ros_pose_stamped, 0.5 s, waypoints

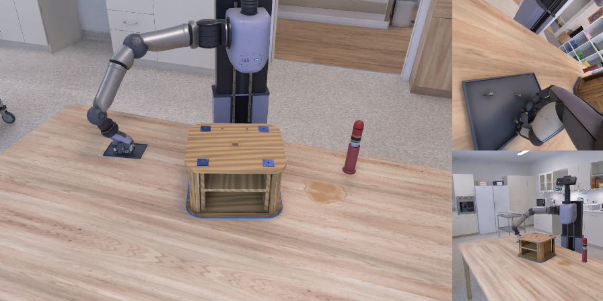R 286 -512 2, 3 -15 -99, -17 97 -15, 2, tips 15 28 90, 15 50 91, 5 37 62, -8 34 55. Base. Camera 1640 -278 912, -82 10 -56, 11 99 1
pose: {position: {x: 0.2859, y: -0.5118, z: 0.0021}, orientation: {x: -0.088, y: 0.993, z: -0.075, w: 0.008}}
gripper: {position: 0.0025}
thumb: {thumb_x: 0.0146, thumb_y: 0.0285, thumb_z: 0.0902}
index: {index_x: 0.0152, index_y: 0.0503, index_z: 0.0910}
middle: {middle_x: 0.0054, middle_y: 0.0368, middle_z: 0.0621}
ring: {ring_x: -0.0083, ring_y: 0.0338, ring_z: 0.0553}
base: {forward: 0.0000, left: 0.0000, turn_left: 0.000}

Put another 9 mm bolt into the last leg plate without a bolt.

pose: {position: {x: 0.2850, y: -0.5124, z: 0.0008}, orientation: {x: -0.088, y: 0.993, z: -0.076, w: 0.008}}
gripper: {position: 0.0000}
thumb: {thumb_x: 0.0153, thumb_y: 0.0337, thumb_z: 0.0882}
index: {index_x: 0.0161, index_y: 0.0457, index_z: 0.0896}
middle: {middle_x: 0.0055, middle_y: 0.0369, middle_z: 0.0574}
ring: {ring_x: -0.0083, ring_y: 0.0339, ring_z: 0.0508}
base: {forward: 0.0000, left: 0.0000, turn_left: 0.001}
